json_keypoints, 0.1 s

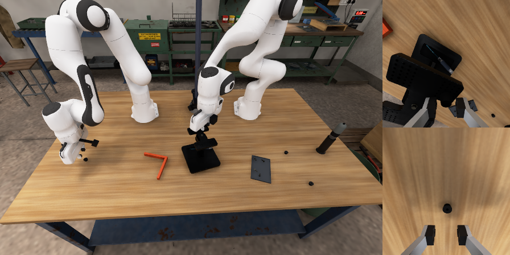R 414 -622 66, 0 0 -100, 100 1 0, 32. L 373 10 190, 1 2 -100, -71 70 1, 28. Camera 991 -105 770, -72 5 -69, 6 100 1
{"right": {"points": [413.8, -622.0, 185.6, 388.1, -622.6, 65.5, 440.1, -622.3, 65.7]}, "left": {"points": [372.2, 7.7, 309.8, 356.0, 26.6, 190.0, 390.0, -6.7, 189.6]}}

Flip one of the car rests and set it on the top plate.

{"right": {"points": [413.7, -622.1, 185.6, 388.0, -622.8, 65.6, 440.1, -622.4, 65.7]}, "left": {"points": [372.2, 7.8, 310.8, 356.1, 26.5, 191.0, 390.0, -6.7, 190.7]}}
